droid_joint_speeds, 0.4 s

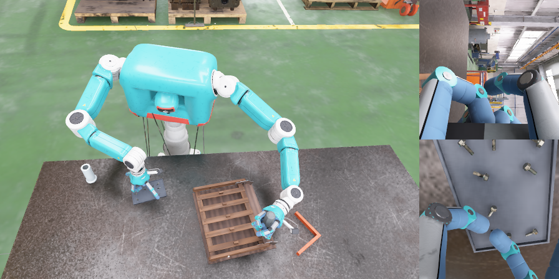R joints 78 22 -73 81 77 -86 101, 465 -24 24, 0 0 -100, 89 -45 0, 6, tips 0 -9 111, 96 0 108, 0 10 111, -96 0 108. L joints 40 68 -38 59 -1 40 -59, 650 476 183, 83 -56 -1, 41 59 69, 0, tips 0 3 115, 6 0 78, 0 -11 78, -8 0 78. Torso joints 363. Base. Camera 1047 340 1105, -65 -8 -76, -18 98 4

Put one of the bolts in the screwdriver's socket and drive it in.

[0.00, 0.00, 0.00, 0.00, 0.00, 0.00, 0.00, 0.95, 0.000, 0.000, 0.000, 0.000, 0.000, 0.000, 0.000, 0.000, 0.000, 0.000, 0.000, 0.000, -0.01, 0.00, 0.00, 0.00, 0.00, 0.00, -0.01, 0.98, 0.000, 0.000, 0.000, -0.003, 0.000, -0.007, 0.000, 0.000, 0.000, 0.000, 0.000, 0.000, 0.000, 0.000, 0.000, 0.000]
